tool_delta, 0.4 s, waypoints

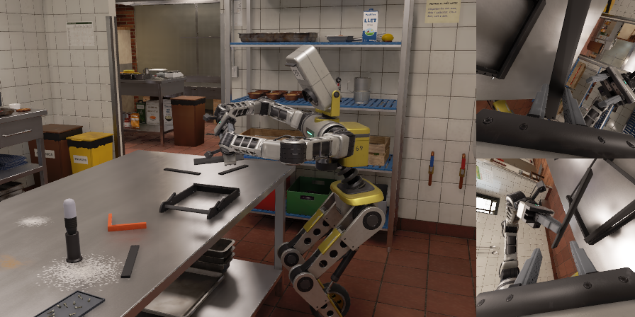R -47 424 2071, 15 42 -89, -54 79 28, 50. L -40 483 1962, -1 50 87, -11 -86 50, 25. Base. Camera 653, 0 24 97, 100 1 0

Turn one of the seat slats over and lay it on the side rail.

R465500464477474434500 L528448526564489532495 B500500500
